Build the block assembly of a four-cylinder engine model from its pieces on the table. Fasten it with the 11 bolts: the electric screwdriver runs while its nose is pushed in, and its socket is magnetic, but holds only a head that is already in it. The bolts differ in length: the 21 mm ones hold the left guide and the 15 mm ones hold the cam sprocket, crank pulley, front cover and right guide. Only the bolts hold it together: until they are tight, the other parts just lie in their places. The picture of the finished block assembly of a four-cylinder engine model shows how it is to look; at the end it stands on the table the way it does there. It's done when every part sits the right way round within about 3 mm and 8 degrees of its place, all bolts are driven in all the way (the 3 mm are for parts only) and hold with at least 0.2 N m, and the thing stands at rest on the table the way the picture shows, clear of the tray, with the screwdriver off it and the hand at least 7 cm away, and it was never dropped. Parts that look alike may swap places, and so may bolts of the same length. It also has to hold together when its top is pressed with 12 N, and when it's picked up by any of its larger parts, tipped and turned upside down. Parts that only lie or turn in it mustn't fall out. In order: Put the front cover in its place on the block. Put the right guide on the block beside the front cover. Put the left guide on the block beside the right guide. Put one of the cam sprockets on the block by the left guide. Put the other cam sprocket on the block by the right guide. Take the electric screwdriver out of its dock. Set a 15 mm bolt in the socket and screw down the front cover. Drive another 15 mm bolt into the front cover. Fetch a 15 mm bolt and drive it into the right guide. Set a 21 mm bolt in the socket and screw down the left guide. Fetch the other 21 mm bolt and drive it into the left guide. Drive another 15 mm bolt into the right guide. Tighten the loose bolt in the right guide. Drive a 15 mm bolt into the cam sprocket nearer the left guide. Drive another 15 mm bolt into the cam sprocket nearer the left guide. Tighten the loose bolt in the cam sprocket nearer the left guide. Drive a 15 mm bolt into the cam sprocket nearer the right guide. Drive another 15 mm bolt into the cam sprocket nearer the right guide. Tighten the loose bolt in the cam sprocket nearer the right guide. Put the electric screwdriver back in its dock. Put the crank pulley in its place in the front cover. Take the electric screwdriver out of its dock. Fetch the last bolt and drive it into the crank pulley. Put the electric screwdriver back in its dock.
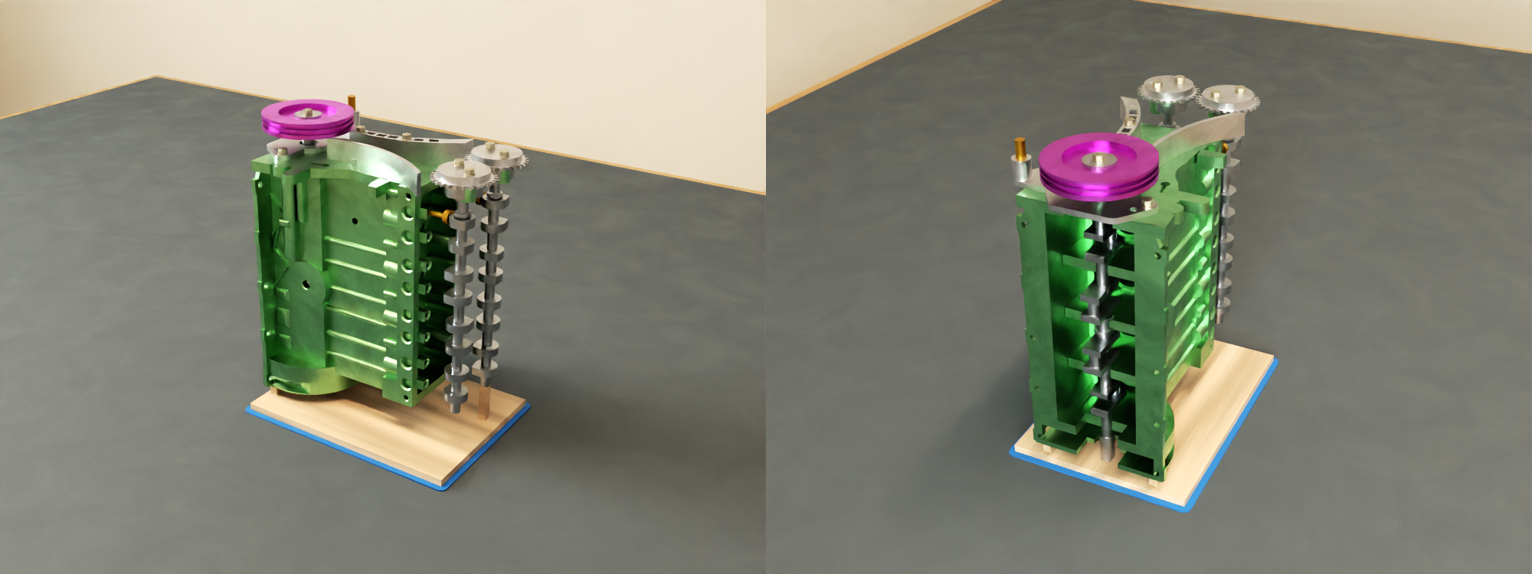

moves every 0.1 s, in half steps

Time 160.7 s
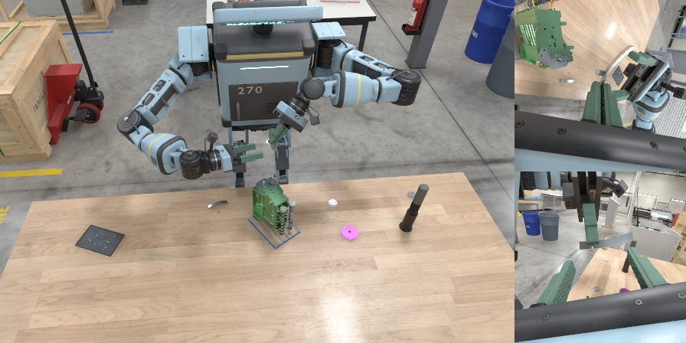C546 R500715477595505532531462413067e392717512 L512713483442569456432429480003e620681517

R447586519478496553500 L499540469524492474500
R450594522475494559500 L500558459535488462500e427472455
R450596525474494563500 L500570453541486453500
R447598525474494563500 L499574450543486450500
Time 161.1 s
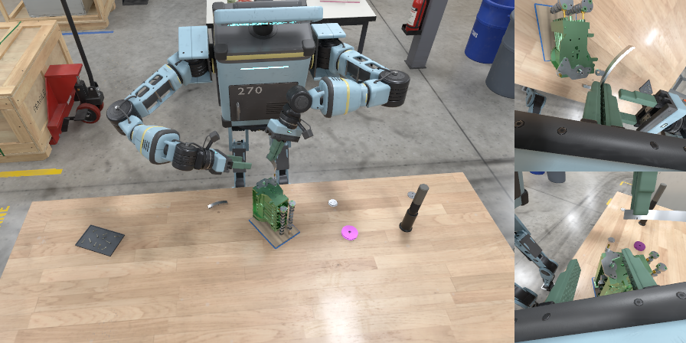C546 R489735481582549530550465421060e385708514 L512725474466590472419457459003e605677508

R447594522474494560500e489460500 L498568455541486453500
R443594521474494560500 L499566463535488462500
R441592519473494562500 L500560473527492471500
R440594518474494563500 L504554484516494480500
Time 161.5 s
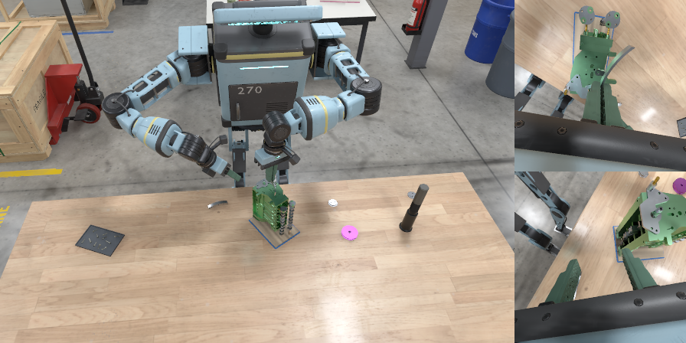C546 R477755486550584520567477429060e383701514 L511739466496600497416495446003e583679500

R441588516473494562500 L502540491507496490500
R445580518475494556500 L503528497
R455566516479496549500 L501518499
R469544513486496536500e525504479 L500508500
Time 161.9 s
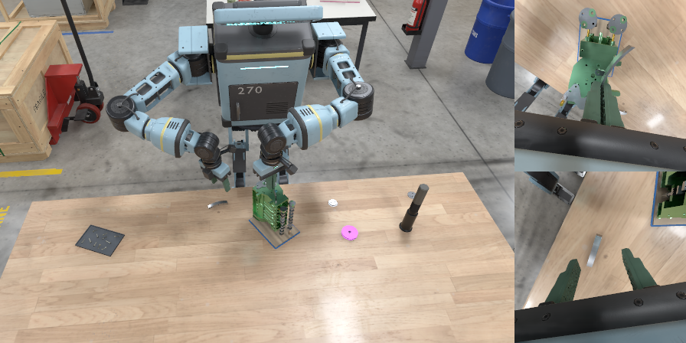C546 R465772490511599505575495435060e388702510 L512746465500600500417500444003e580682500

R482526508491498522500
R492510503
R497504503499500504500
R499500501
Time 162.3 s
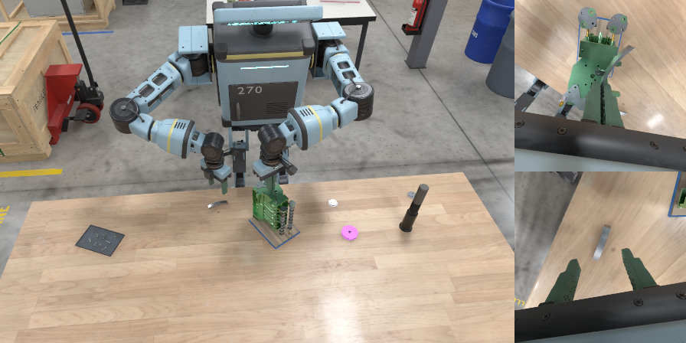C546 R463776491501600500576500435060e390703508 L512746465500600500417500444003e580682500

hold
hold
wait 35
L500504500
L500508500
